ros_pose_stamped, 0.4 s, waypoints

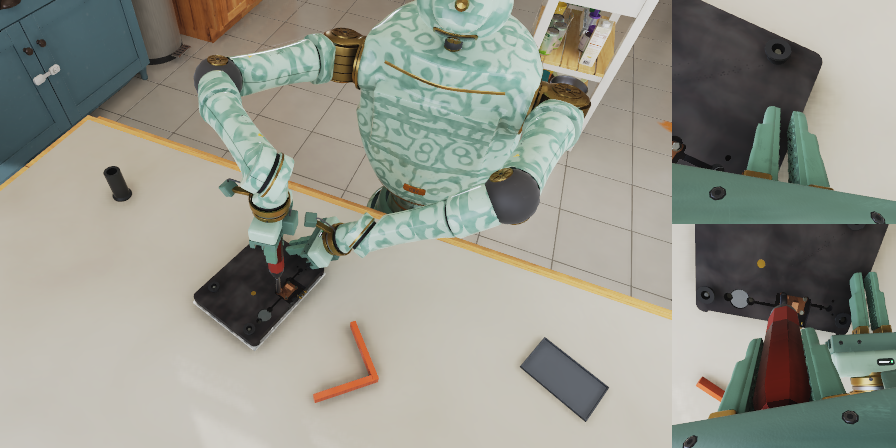R 571 -184 945, 0 -1 -100, -98 -18 1, 30. L 462 -201 806, 0 -77 -63, -100 0 0, 9. Base. Camera 1017 98 1671, -59 -21 -78, -39 92 4
right_pose: {position: {x: 0.5709, y: -0.1836, z: 0.9446}, orientation: {x: 0.768, y: -0.641, z: 0.000, w: 0.003}}
right_gripper: {position: 0.0296}
left_pose: {position: {x: 0.4621, y: -0.2005, z: 0.8064}, orientation: {x: 0.639, y: -0.639, z: 0.304, w: 0.301}}
left_gripper: {position: 0.0086}
base: {forward: 0.0000, left: 0.0000, turn_left: 0.000}

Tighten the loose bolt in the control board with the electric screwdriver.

right_pose: {position: {x: 0.5717, y: -0.1837, z: 0.9396}, orientation: {x: 0.764, y: -0.645, z: -0.001, w: 0.001}}
right_gripper: {position: 0.0196}
left_pose: {position: {x: 0.4619, y: -0.2004, z: 0.8029}, orientation: {x: 0.640, y: -0.640, z: 0.301, w: 0.300}}
left_gripper: {position: 0.0093}
base: {forward: 0.0000, left: 0.0004, turn_left: 0.000}
